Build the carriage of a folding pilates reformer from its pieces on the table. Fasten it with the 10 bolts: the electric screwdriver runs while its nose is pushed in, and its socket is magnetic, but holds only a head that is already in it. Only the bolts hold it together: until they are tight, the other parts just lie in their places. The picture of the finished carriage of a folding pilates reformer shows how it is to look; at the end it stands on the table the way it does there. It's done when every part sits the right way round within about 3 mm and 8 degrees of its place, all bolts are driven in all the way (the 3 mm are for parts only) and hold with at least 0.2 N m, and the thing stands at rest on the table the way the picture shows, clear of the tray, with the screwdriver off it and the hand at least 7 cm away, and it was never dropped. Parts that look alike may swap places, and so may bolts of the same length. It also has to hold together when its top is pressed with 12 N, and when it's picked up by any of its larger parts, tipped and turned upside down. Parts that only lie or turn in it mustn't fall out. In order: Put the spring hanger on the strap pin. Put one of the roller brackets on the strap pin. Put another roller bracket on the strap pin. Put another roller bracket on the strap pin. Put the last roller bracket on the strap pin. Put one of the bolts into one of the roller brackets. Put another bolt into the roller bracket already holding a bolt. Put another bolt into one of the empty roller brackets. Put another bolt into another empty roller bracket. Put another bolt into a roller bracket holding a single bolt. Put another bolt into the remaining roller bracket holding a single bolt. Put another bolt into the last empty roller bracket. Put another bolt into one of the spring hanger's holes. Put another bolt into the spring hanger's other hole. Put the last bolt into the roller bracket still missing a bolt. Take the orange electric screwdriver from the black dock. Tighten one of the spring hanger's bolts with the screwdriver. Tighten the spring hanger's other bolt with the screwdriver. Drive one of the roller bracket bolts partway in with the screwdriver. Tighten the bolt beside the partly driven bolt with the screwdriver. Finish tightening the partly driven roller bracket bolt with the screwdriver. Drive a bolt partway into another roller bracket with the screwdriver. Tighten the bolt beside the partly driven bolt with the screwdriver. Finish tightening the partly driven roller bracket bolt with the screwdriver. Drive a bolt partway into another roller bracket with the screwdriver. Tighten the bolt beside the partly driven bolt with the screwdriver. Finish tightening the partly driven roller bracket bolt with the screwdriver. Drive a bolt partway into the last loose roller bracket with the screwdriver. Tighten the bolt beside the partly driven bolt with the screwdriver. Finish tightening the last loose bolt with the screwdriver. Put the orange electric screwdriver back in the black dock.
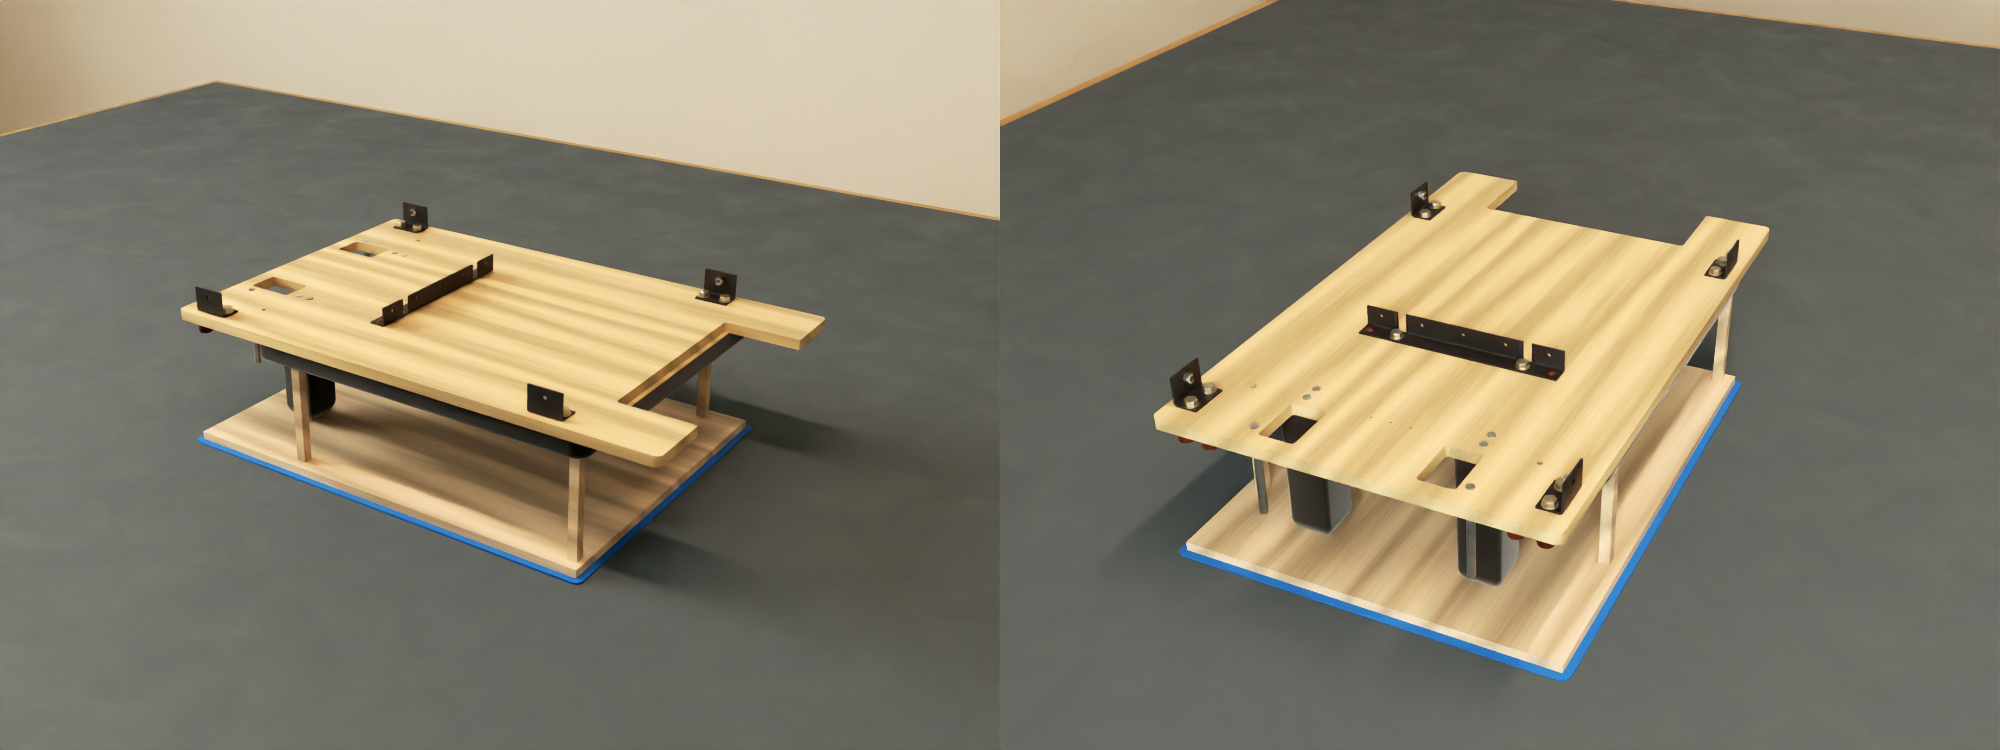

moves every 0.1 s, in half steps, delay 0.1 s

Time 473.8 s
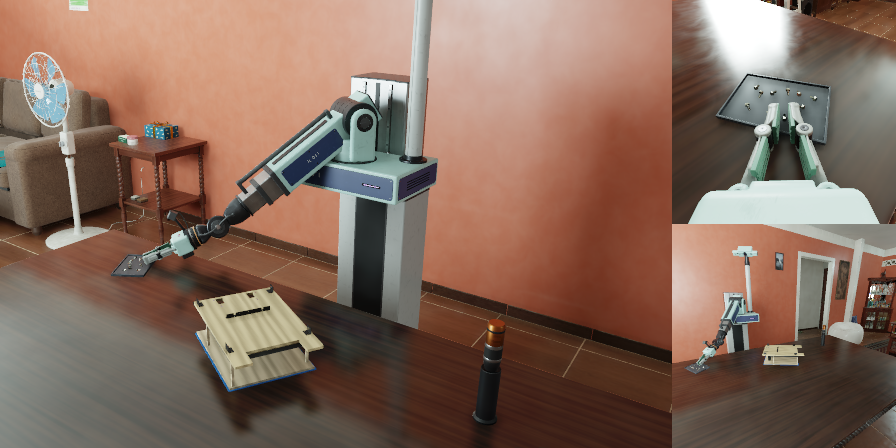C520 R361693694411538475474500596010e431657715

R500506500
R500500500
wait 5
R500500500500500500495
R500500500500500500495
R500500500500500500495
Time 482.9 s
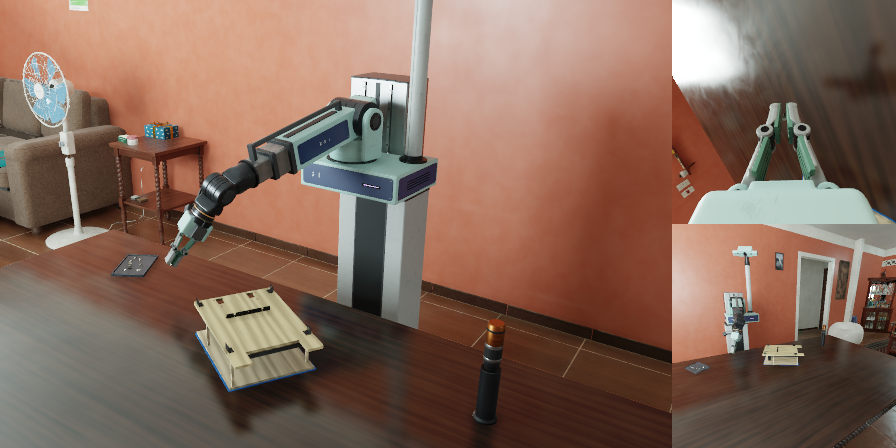C520 R396670638449585484578553532006e441616665

R567474382472570456500
R567474382476574457500
R567474384478576455500
R566478386482576458500
R563482392485576459500
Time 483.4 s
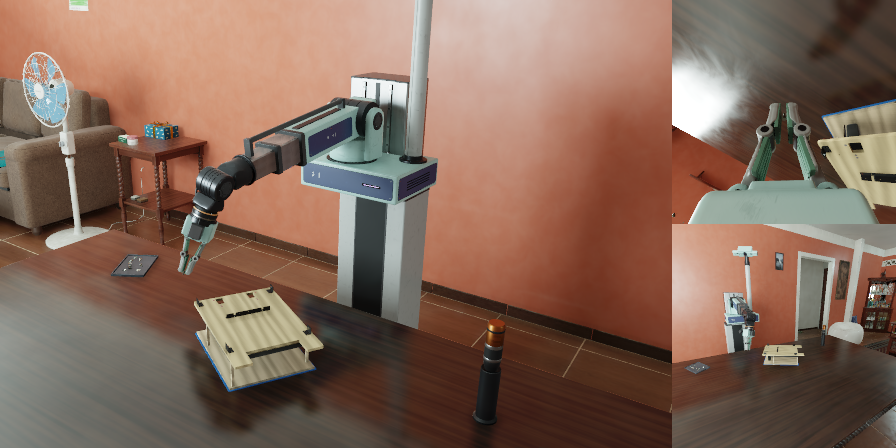C520 R410665615470595490594527480006e441608641

R556488399491574462500
R548492409495570464500
R542500420496564469500
R532504437497554473500
R525506456500540480500
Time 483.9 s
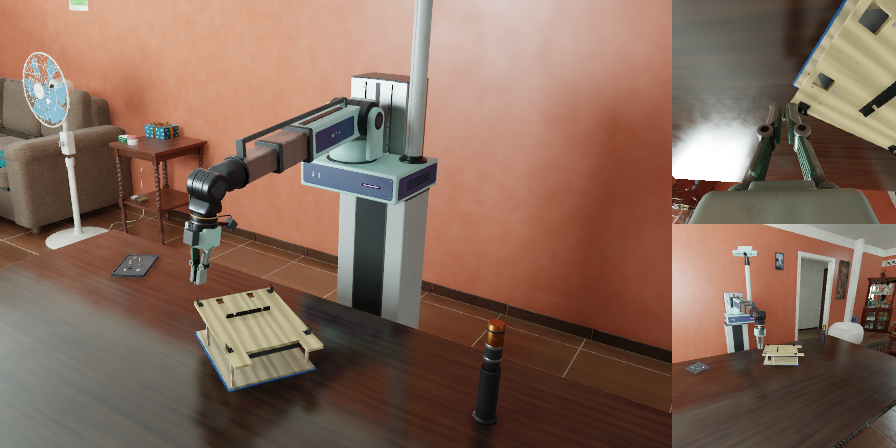C520 R421664597490599495578505438006e439605621

R515506472501526486500
hold
hold
hold
R500500500498502500500
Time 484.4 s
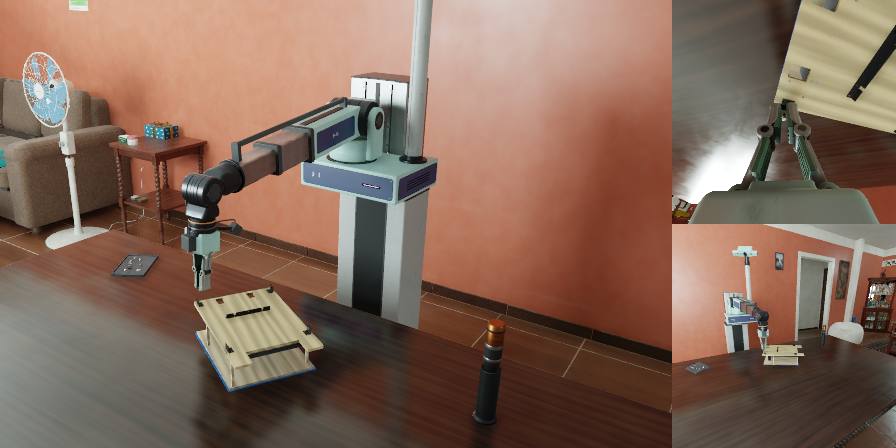C520 R423664594495600496571501429006e437605617

hold
hold
R500500500500500500500
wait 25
R500502500
R502514500
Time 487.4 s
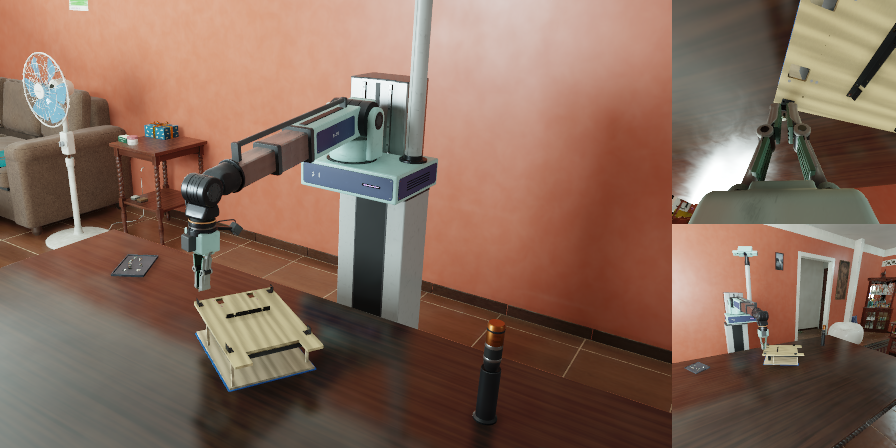C520 R423665594495600496570500429006e437605618

R502526500
R502534500502500500500
R500536500
R500528500
R498520500
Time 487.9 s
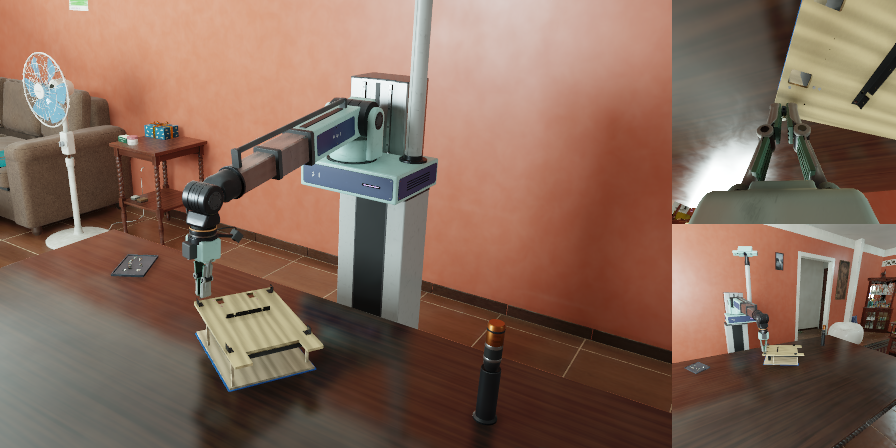C520 R423670594495600496570501429006e437610617

hold
hold
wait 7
R500502500500500498500
R498504500
hold
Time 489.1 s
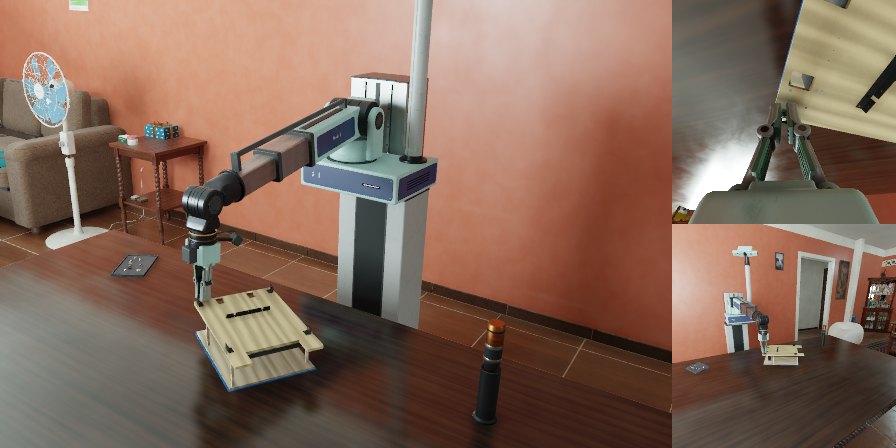C520 R423672594496600496570501429006e437612617

R500504500
R500504500
R500504500
R500504500
R500504500
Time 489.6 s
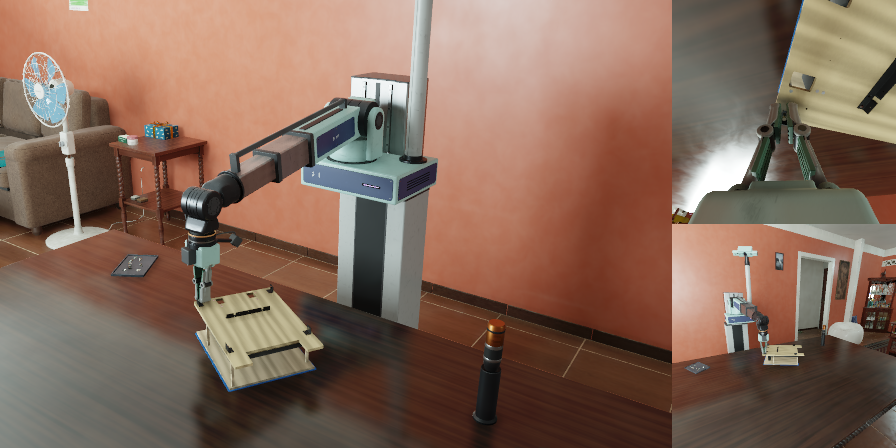C520 R423673594496600497570500429006e437612617

R502504500502500500500
R502504500
R502504500
R500504500500500502500
R500506500
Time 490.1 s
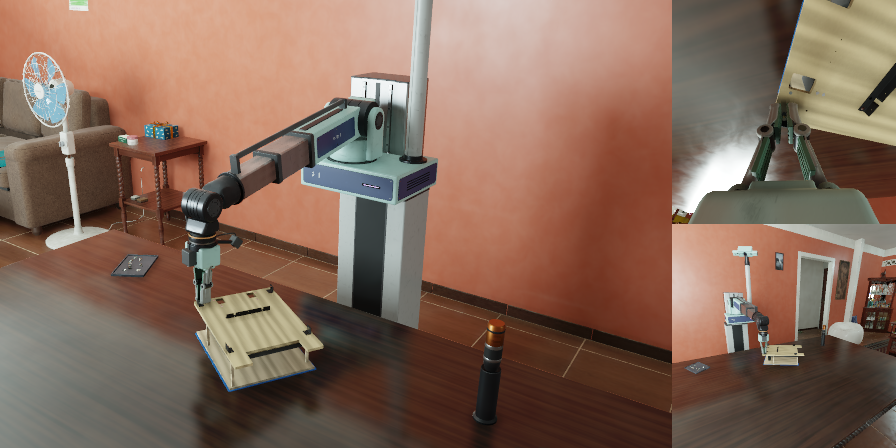C520 R423673594496600497570501429006e437613617

R500504500500500502500
hold
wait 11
R498502500
R498502500498500500500
R498504500
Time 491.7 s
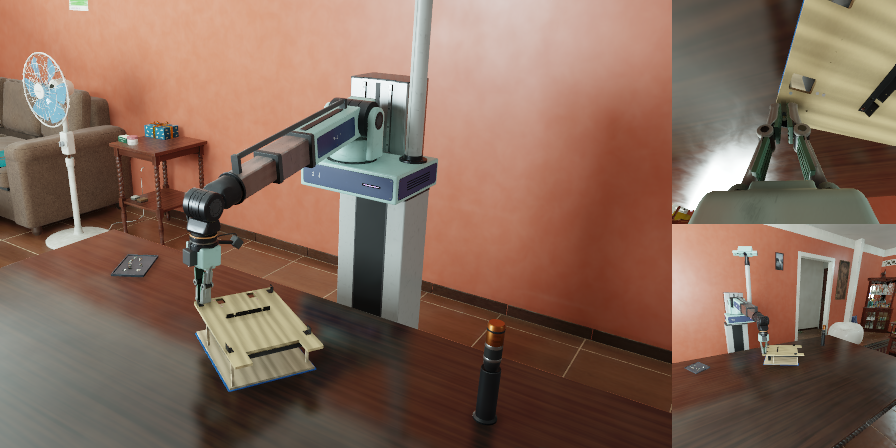C520 R423673594495600497570502429006e438613617

hold
hold
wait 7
R500502500502500500505
hold
hold
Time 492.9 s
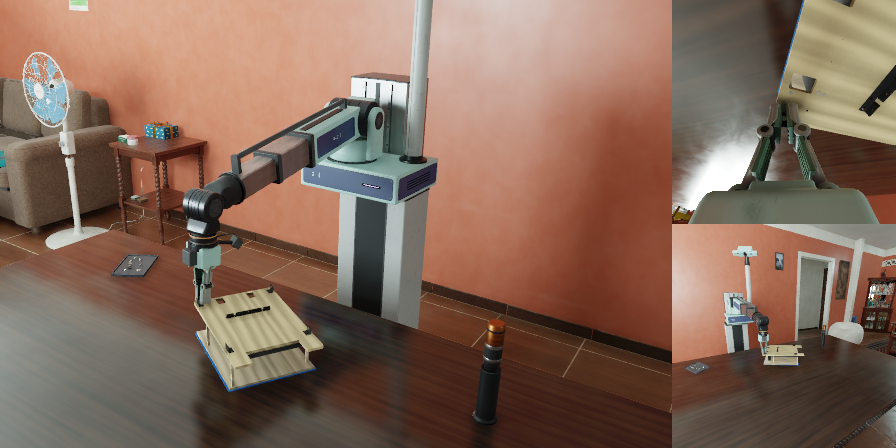C520 R423673594495600496570501429007e438613617

R500502500500500500500
hold
R500498500
R500496500
R500482500
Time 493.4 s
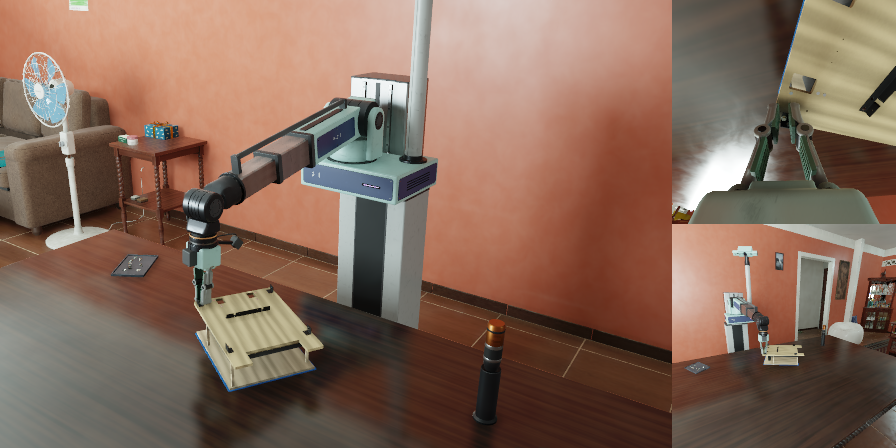C520 R423673594495600496570501429011e438613617

R500464500
R500456500
R500456500
R500468500
hold
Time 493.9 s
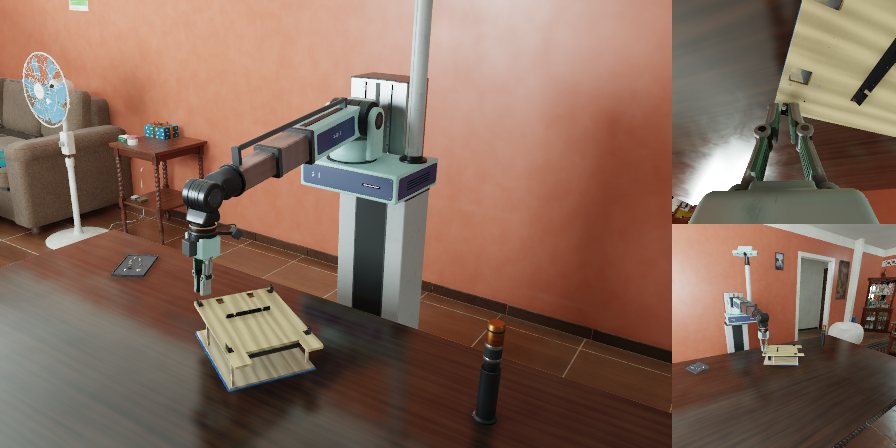C520 R423667594494600496570501429011e438608617

hold
hold
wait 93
R497498504498504498500
R492496511495508495500
R483494523491514492500
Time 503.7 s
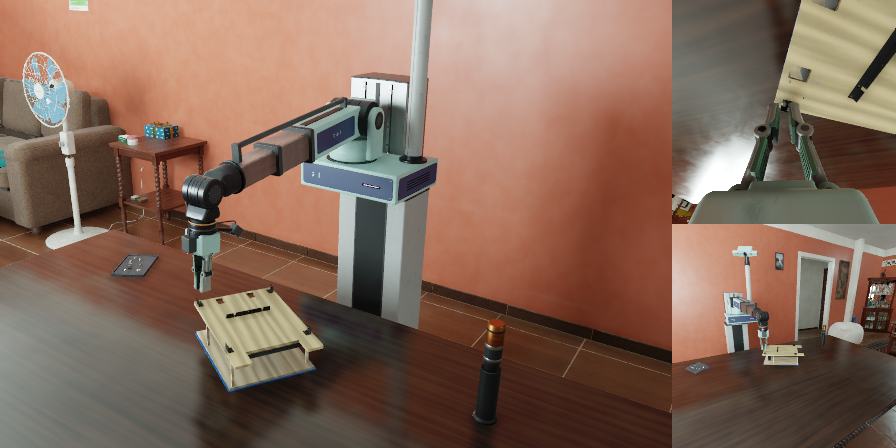C520 R423665594495600496570501428011e437606618

R472492539488522488500
R460494560483532481500
R446498579480540476500
R437504596477544469500
R432510603478546467500
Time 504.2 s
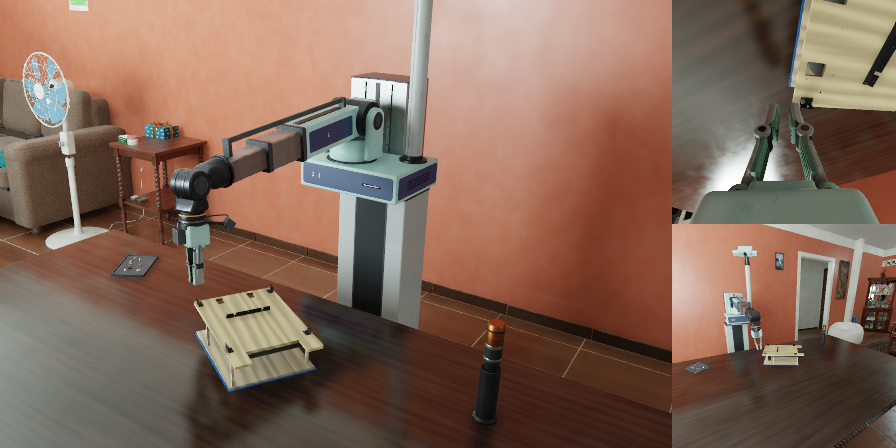C520 R415664604505599486554486417011e425606635

R427514608478546465500
R424516610480546464500
R424516610483546462500
R427516606485542462500
R427518606487540461500
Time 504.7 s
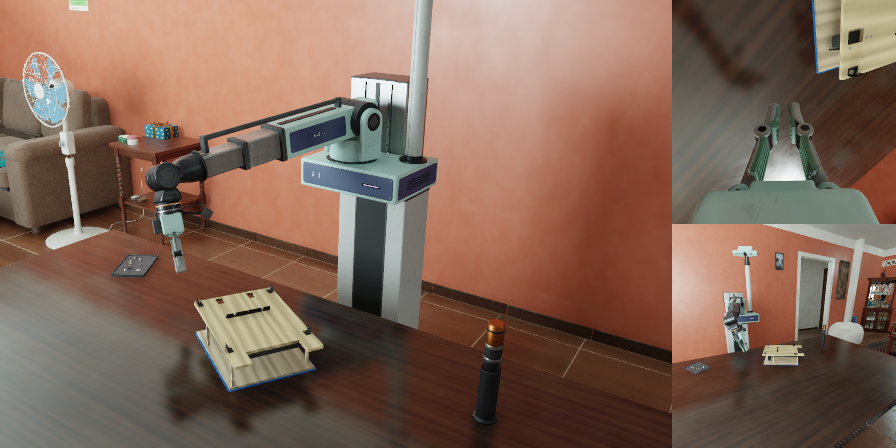C520 R402666623520593470523466409011e408610657

R423520607489540459500
R420522611490540455500
R423526614492540454500
R426528610492538454500
R431528605494534454500
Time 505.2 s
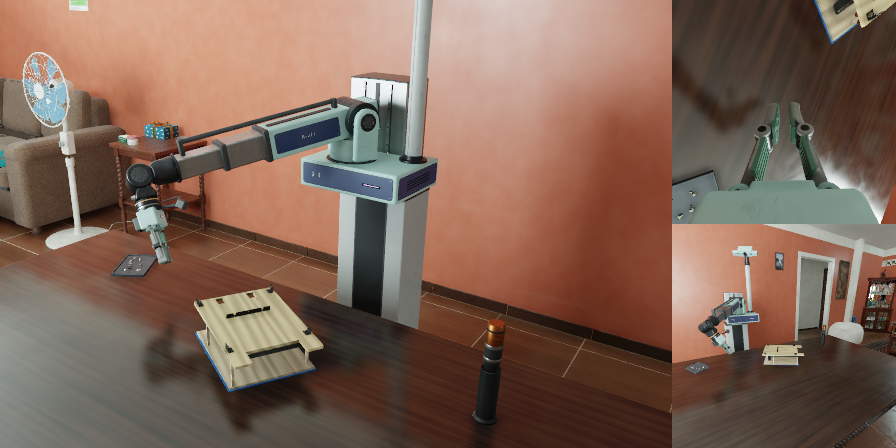C520 R385671647537581454481458411011e383622687

R434528601494532454500
R434530603497530453500
R433532605497530451500
R431534607500528449500
R433538605500526447500
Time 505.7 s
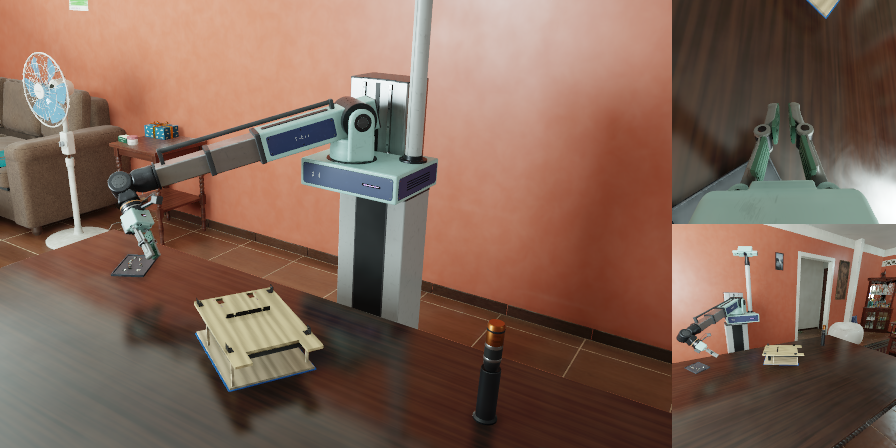C520 R372676665548566443452466419011e367633705

R434538603500526445500
R439538596500522447500
R446538583501520449500
R457536565502514458500
R467530545502510468500
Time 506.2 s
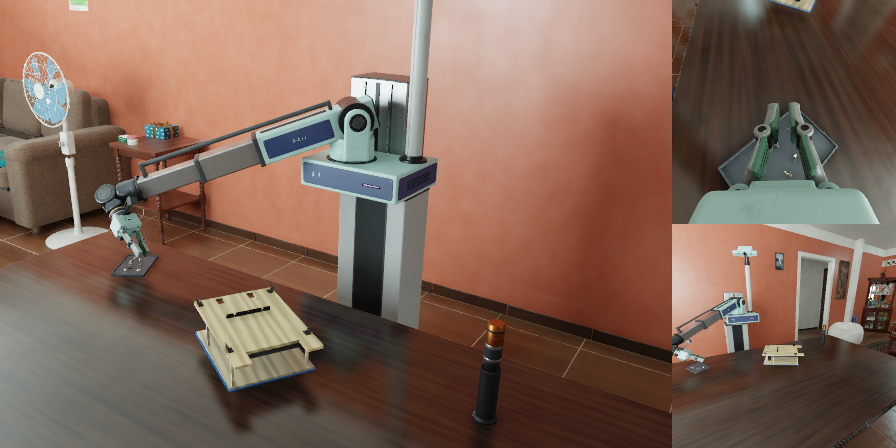C520 R359683685559547434430488429011e349650727

R481520527502506478500
R489512514
hold
hold
hold
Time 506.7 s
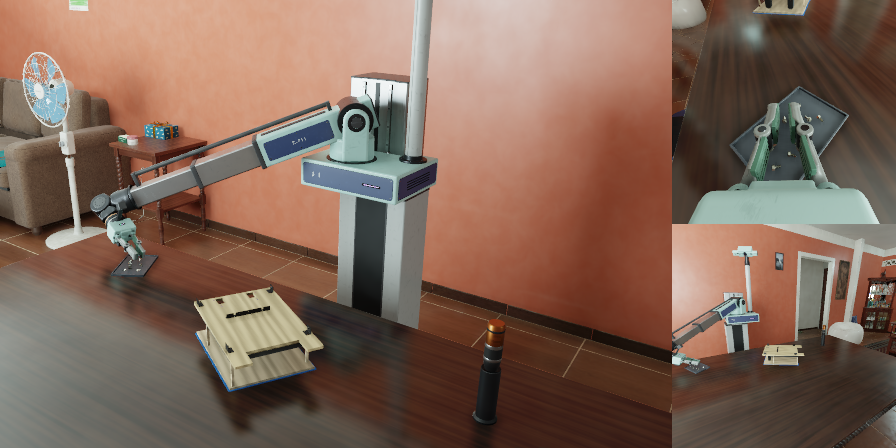C520 R354688691562538432426500433011e342658733

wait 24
R502502500
R502504498498500500500
R502508498
R503510496498498498500
R503512496498496498500
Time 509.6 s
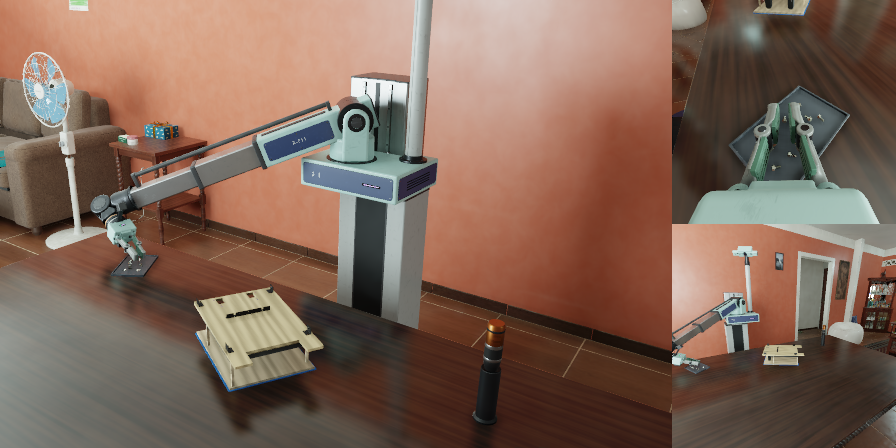C520 R355689691562537431426500433011e342659733

R505512495496496497500
R505514495
R505514495496498497500
R503512496498498498500
R502510498
